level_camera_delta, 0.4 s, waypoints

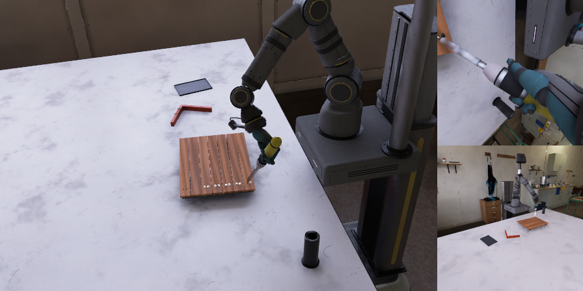R 76 884 1072, -20 63 -75, 91 40 9, 0, tips 57 80 65, 18 26 62, 4 23 52. Base. Camera 1802, -4 59 80, 100 6 0

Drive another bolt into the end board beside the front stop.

R499505502501500500500t498500501i500499495m500504497 B500500500
